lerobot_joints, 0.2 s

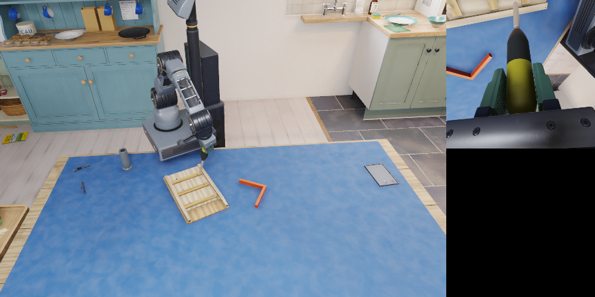R joints -89 30 84 12 85 80, 31 452 249, -21 -32 -92, 14 -94 30, 32. Torso joints 475. Base. Camera 454 1475 1085, -35 -71 -61, -89 46 -3
{"j1.pos": -88.8, "j2.pos": 30.4, "j3.pos": 84.3, "j4.pos": 12.5, "j5.pos": 84.8, "j6.pos": 79.8, "grip.pos": 34, "t1.pos": 474.9, "forward.pos": 0.0, "left.pos": 0.0, "turn_left.pos": 0.0}

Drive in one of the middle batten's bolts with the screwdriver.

{"j1.pos": -86.8, "j2.pos": 25.4, "j3.pos": 90.1, "j4.pos": 15.0, "j5.pos": 76.9, "j6.pos": 81.7, "grip.pos": 0, "t1.pos": 475.0, "forward.pos": 0.0, "left.pos": 0.0, "turn_left.pos": 0.0}
